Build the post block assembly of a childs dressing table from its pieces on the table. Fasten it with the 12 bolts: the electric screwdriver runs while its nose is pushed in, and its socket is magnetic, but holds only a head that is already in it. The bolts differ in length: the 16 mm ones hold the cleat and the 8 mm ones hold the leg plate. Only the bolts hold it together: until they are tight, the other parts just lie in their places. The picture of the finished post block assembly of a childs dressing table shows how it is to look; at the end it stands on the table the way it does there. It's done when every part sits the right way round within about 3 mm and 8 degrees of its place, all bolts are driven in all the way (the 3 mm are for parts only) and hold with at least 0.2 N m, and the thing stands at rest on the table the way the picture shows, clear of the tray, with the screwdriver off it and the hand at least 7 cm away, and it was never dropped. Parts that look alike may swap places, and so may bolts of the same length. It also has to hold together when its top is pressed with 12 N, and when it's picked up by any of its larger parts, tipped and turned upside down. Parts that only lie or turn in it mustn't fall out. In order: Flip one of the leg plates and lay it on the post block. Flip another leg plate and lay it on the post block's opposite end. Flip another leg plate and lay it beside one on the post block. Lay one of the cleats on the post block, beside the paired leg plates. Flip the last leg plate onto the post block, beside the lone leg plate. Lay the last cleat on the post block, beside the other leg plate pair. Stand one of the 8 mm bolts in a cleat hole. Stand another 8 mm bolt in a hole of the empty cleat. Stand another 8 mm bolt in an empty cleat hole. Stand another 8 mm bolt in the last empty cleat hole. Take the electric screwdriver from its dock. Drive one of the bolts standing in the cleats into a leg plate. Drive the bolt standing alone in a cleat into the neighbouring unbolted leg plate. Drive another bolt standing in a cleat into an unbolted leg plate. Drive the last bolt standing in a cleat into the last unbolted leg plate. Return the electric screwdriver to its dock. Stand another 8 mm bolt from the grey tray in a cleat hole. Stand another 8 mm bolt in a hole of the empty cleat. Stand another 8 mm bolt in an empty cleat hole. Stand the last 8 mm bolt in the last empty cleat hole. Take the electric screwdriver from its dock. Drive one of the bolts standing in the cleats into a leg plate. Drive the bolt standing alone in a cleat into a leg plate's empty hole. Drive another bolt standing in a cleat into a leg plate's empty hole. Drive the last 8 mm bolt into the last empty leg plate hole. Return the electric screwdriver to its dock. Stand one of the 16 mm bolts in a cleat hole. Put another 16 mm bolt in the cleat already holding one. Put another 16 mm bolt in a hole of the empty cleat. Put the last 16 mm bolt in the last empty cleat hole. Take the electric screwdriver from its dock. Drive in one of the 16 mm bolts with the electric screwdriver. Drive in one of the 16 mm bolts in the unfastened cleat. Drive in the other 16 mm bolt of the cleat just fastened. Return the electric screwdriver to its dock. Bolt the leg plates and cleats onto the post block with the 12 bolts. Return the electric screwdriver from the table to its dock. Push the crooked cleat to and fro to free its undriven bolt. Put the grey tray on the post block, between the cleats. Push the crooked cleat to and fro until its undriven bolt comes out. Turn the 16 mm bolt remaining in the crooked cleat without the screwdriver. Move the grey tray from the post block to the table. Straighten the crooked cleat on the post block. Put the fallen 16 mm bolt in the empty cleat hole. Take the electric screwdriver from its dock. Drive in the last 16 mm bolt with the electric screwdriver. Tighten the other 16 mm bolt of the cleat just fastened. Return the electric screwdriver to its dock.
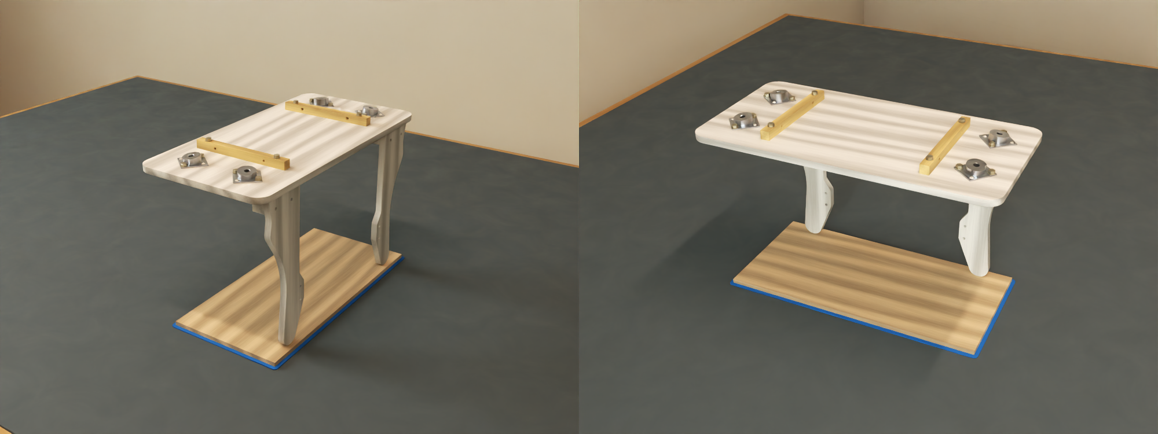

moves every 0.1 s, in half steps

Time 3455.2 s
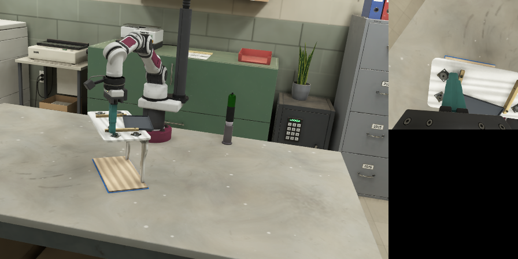C519 R443617576499600501452499588000

R498502501500500500512
hold
hold
R500502500502500499516
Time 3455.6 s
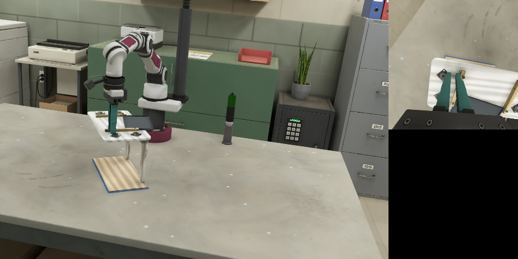C519 R442617576499600501452499588010

hold
R498502501500500500500
hold
hold
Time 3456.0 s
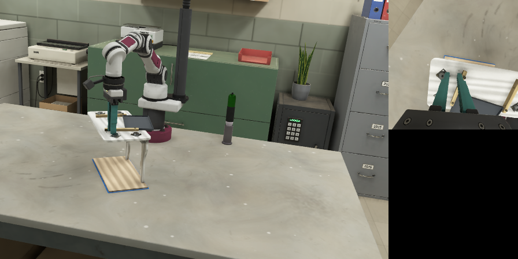C519 R442617577499600501453499588018

hold
hold
hold
hold
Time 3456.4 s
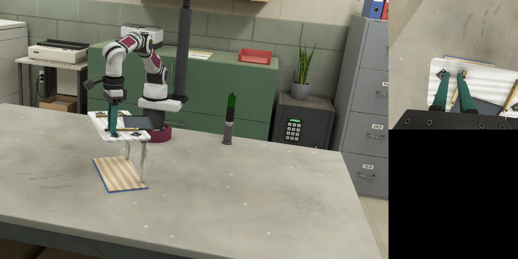C519 R442617577499600501452499588018

hold
hold
hold
hold
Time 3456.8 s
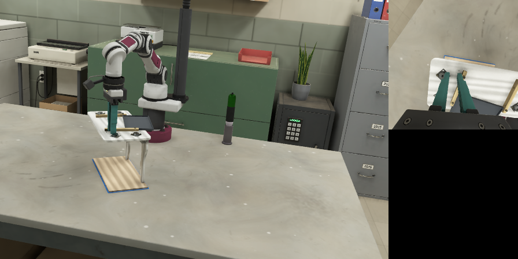C519 R442617577499600501452499588018

hold
hold
hold
hold
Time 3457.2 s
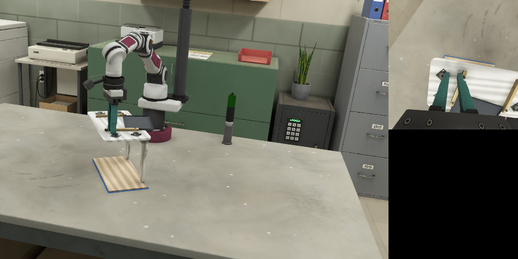C519 R442617577499600501452499588018

hold
hold
hold
hold
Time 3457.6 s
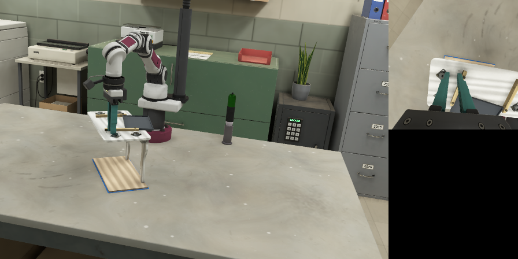C519 R442617577499600501452499588018

hold
hold
hold
hold
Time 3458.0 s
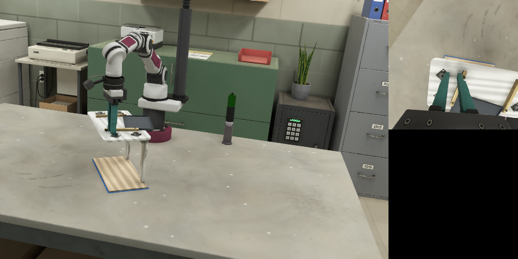C519 R442617577499600501452499588018

hold
hold
hold
hold
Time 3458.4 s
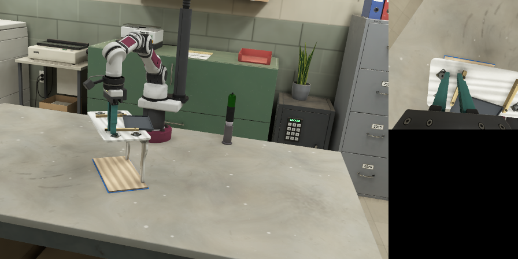C519 R442617577499600501452499588018

hold
hold
hold
hold
